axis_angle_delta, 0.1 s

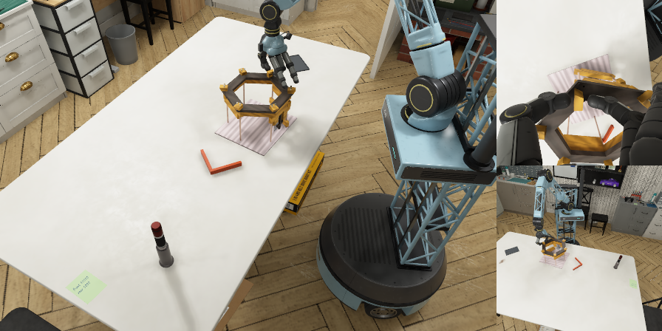R 605 -326 206, -4 4 -100, -65 76 6, 27, tips 0 -26 158, 30 125 157, 0 24 161, -30 125 157. Base. Camera 569 1095 1154, 6 -68 -73, -100 -10 0

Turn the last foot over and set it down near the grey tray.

position: -0.1 0.0 -0.4; gripper: 2.7; thumb: 0.0 0.0 0.0; index: 0.0 0.0 0.0; middle: 0.0 -0.1 0.0; ring: 0.0 0.0 0.0
base: 0.0 0.0 0.0
